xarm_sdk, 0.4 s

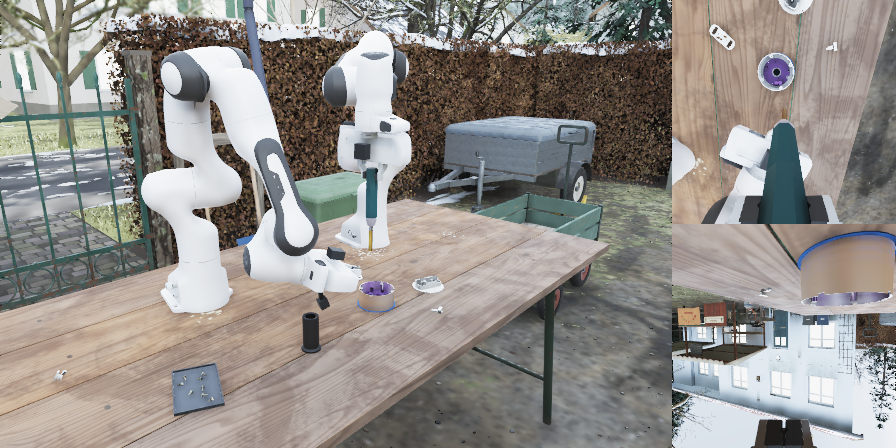R 445 -135 905, 36 90 -24, -93 38 1, 2. L 447 -76 1147, -1 0 -100, 100 9 -1, 28. Camera 1232 -954 1387, -69 66 -30, 69 72 0
right.set_servo_cartesian([445.3, -134.8, 905.2, 177.9, 75.9, -114.2])
right.set_gripper_position(18)
left.set_servo_cartesian([446.9, -76.3, 1146.9, -179.6, -0.1, 94.9])
left.set_gripper_position(294)

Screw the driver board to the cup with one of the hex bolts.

right.set_servo_cartesian([445.5, -134.9, 905.3, 178.0, 76.0, -114.2])
right.set_gripper_position(0)
left.set_servo_cartesian([447.6, -131.7, 1137.1, -179.7, 0.2, 94.8])
left.set_gripper_position(2)
